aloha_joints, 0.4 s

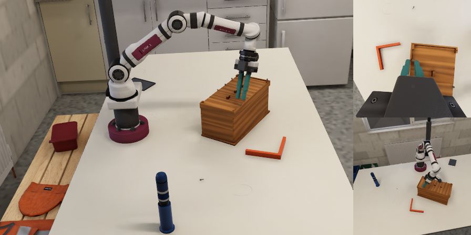R joints -1 47 61 -51 102 96, 467 -67 187, -20 -33 -92, -84 54 -1, 12. Camera 363 -1603 975, -8 87 -49, 100 5 -8
[-0.024, 0.827, 1.062, -0.888, 1.787, 1.678, 0.15]

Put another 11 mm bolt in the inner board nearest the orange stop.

[-0.014, 0.816, 1.067, -0.872, 1.786, 1.668, 0.28]
